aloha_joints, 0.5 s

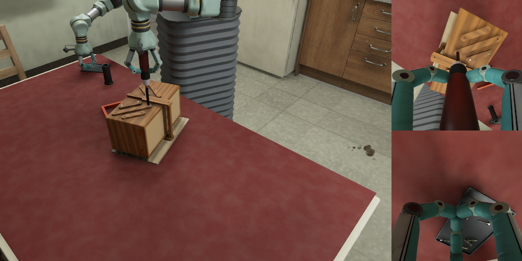R joints 67 28 -86 65 -128 83 -44, 598 -200 20, 6 8 -99, -54 -84 -10, 0, tips 0 -8 130, 7 3 130, -7 3 130. L joints 129 76 -122 90 -122 118 -18, 421 543 318, 1 2 -100, 98 18 1, 27, tips 0 23 132, 18 -9 132, -18 -8 132. Torso joints 397. Base. Camera 634 1547 835, -29 -74 -61, -93 37 -1
[2.259, 1.324, -2.130, 1.562, -2.131, 2.061, -0.319, 0.19, 0.000, 0.023, 0.132, 0.018, -0.009, 0.132, -0.018, -0.008, 0.132, 1.176, 0.489, -1.496, 1.130, -2.228, 1.448, -0.766, 0.00, 0.000, -0.008, 0.130, 0.007, 0.003, 0.130, -0.007, 0.003, 0.130, 0.397, 0.000, 0.000, 0.000]

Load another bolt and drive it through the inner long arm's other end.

[2.256, 1.323, -2.131, 1.557, -2.128, 2.059, -0.321, 0.08, 0.000, 0.008, 0.122, 0.000, 0.004, 0.117, -0.001, 0.002, 0.119, 1.190, 0.498, -1.499, 1.149, -2.225, 1.465, -0.762, 0.00, 0.000, -0.006, 0.130, 0.005, 0.003, 0.130, -0.004, 0.002, 0.130, 0.397, 0.000, 0.000, 0.000]
